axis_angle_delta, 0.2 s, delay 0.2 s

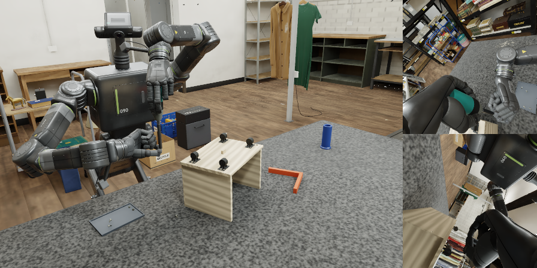R 522 -88 213, 40 89 -21, -91 41 2, 0, tips 18 40 107, 20 52 108, 7 45 63, -10 43 56, -22 42 51. L 527 -97 353, -1 1 -100, -85 53 1, 29, tips 15 -20 124, 24 -64 126, 6 -64 125, -10 -43 56, -22 -42 51. Base. Camera 1336 -492 600, -77 53 -35, 57 82 -4

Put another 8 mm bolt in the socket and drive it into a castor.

right position: 0.0 0.0 0.1; gripper: 0.0; thumb: 0.1 1.3 -0.7; index: 0.3 -1.5 -1.2; middle: 0.0 0.0 0.0; ring: 0.0 0.0 0.0; little: 0.1 0.0 0.1
left position: 0.0 0.0 0.5; rotation: 0.12 0.12 0.98 0.2; gripper: 1.4; thumb: 0.1 -2.7 -0.7; index: -0.3 1.4 -0.5; middle: 0.0 0.9 -0.3; ring: 0.0 0.0 0.0; little: 0.1 0.0 0.0
base: 0.0 0.0 0.0
